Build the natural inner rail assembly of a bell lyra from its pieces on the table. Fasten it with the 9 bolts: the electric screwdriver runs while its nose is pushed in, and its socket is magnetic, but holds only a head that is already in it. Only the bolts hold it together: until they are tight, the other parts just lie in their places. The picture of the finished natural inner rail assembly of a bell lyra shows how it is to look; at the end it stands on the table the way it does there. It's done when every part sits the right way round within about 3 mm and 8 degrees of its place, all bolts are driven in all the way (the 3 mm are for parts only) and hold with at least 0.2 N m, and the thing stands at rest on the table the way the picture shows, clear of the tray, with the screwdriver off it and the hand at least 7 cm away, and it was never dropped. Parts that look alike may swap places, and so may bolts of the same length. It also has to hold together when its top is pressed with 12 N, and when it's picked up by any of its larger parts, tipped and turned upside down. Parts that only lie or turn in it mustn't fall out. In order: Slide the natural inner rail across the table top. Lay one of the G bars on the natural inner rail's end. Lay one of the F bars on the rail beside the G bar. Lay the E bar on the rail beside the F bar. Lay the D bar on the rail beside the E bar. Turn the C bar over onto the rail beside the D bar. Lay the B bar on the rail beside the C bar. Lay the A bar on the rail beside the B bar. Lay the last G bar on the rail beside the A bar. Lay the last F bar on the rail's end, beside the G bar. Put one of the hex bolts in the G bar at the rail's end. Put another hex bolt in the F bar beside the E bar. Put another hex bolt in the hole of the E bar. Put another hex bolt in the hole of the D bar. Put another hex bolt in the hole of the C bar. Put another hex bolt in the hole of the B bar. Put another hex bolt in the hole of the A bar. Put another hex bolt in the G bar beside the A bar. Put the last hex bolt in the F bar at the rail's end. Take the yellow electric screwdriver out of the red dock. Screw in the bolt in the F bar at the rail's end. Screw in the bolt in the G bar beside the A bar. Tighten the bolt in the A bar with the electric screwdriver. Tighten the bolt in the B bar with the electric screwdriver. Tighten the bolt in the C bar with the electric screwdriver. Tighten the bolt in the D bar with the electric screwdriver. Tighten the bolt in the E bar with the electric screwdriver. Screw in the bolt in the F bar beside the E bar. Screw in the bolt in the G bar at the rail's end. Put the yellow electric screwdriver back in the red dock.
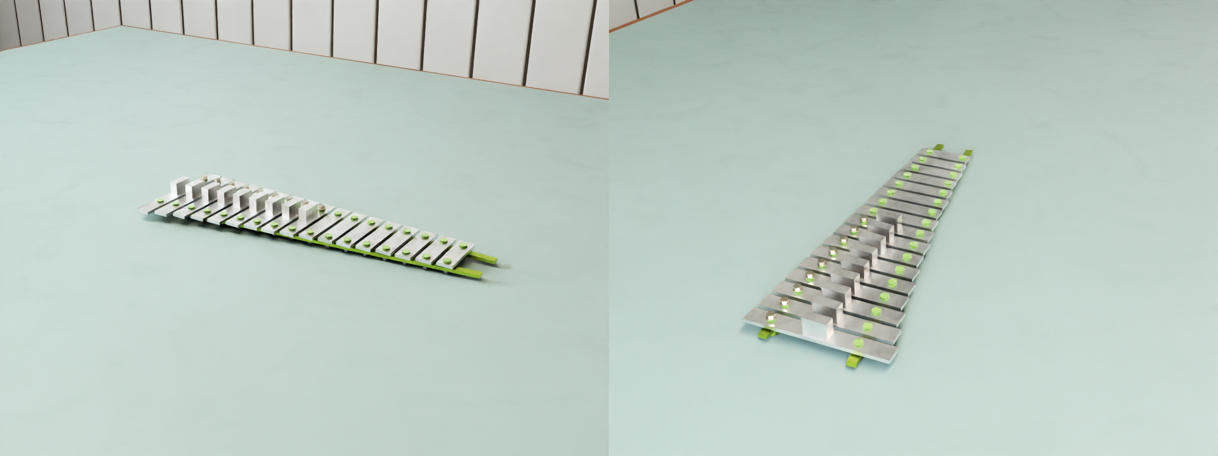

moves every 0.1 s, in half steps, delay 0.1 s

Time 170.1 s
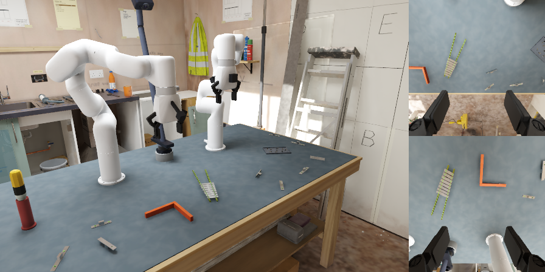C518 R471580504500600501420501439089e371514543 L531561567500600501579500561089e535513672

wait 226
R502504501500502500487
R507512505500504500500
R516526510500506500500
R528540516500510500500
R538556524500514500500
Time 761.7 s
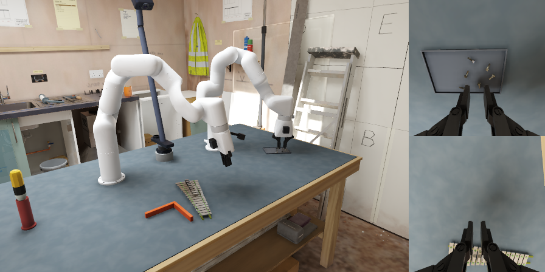C518 R529622533518598508538501407013e426519559 L618642631497600501600503507024e541514640

L502508501
hold
hold
hold
hold
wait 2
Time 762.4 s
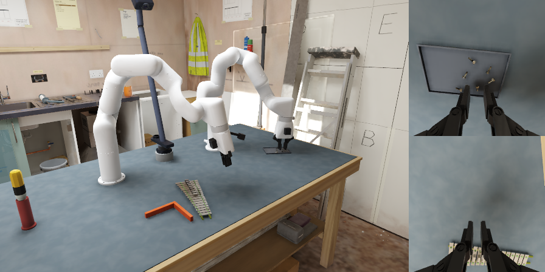C518 R529623533518598508538501407013e426519559 L619644631497600500599503512024e542515639

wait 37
L500500500500500500486
hold
hold
hold
hold
hold
hold
hold
hold
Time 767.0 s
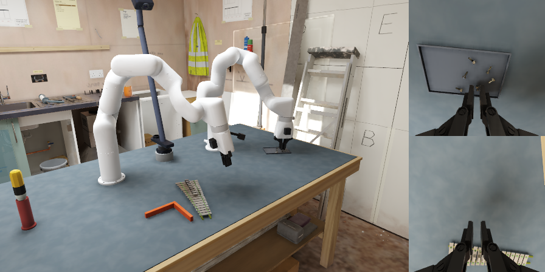C518 R529623533518598508538501407013e426519559 L619644631497600500599503512010e542515639

L500504500
L500506500500498500500
L500510500
L500512500500498500500
L500514500500498500500
L500510500
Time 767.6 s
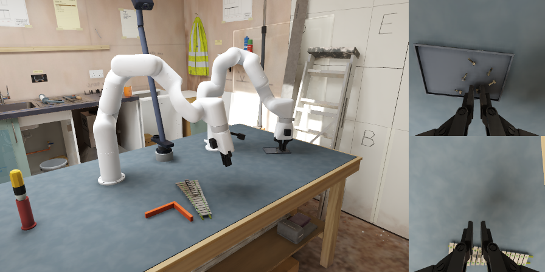C518 R529622533518598508538501407013e426519559 L619646631497600500599503513010e544516636

L500506500
L500504500
hold
hold
L500500500500500500496
hold
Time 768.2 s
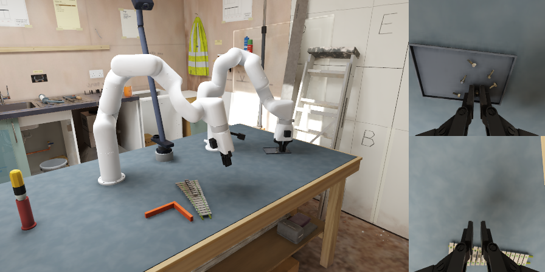C518 R529622533518598508538501407013e426519559 L619647631497600500599503514010e544516636

hold
hold
hold
L500500500500500500497
hold
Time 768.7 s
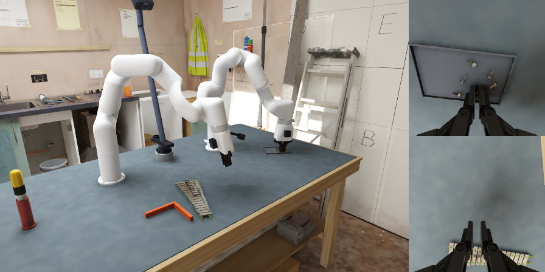C518 R529623533518598508538501407013e426519559 L619647631497600500599503514006e544516636

hold
L500498500
L497494501
L492492504
L482490508
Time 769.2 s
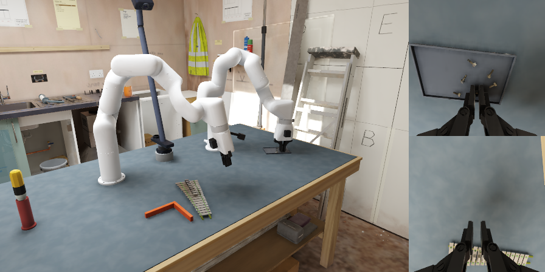C518 R529623533518598508538501407013e426519559 L618647631497600500599503514006e543516637

L471490515
L460494522
L453500524
L458502523
L465506519
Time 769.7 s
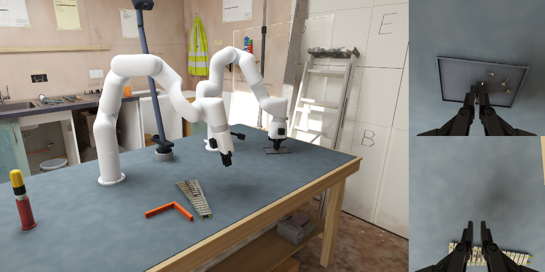C518 R529623533518598508538501407013e426519559 L609645637497600500599503514006e537512649

L477510511
L489510507
L495506502
L497504501500500500504
hold
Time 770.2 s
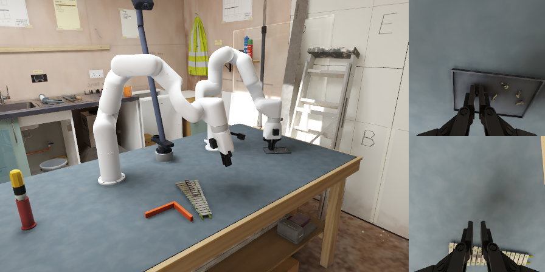C518 R529623533518598508538501407013e426519559 L604647639497600500599503514006e536512650

hold
hold
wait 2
L501500496
L503500492
L503500486
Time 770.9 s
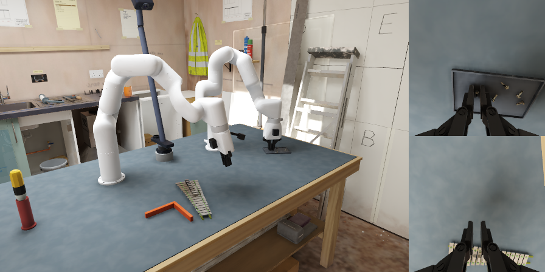C518 R529622533518598508538501407013e426519559 L605647638497600500599503513010e536512649

L502500484
L502500482
L503500486
L501500492
L501500498
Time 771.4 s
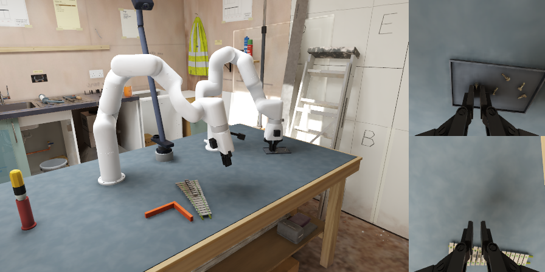C518 R529623533518598508538501407013e426519559 L605647634497600500599503513010e537512647

hold
hold
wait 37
L500502500
hold
L500502500
